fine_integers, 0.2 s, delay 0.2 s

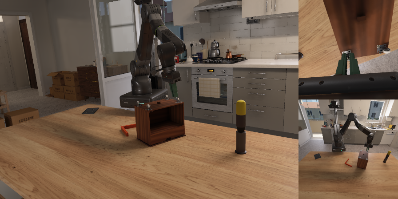R 453 414 226, -14 11 -98, -61 -79 0, 6. Base. Camera 1615 877 503, -86 -45 -23, -45 89 -7
45266,41400,22592,-29057,9920,2639,606,0,0,0

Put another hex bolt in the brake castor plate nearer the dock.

45154,41345,22237,-29051,9933,2636,0,-5,0,0
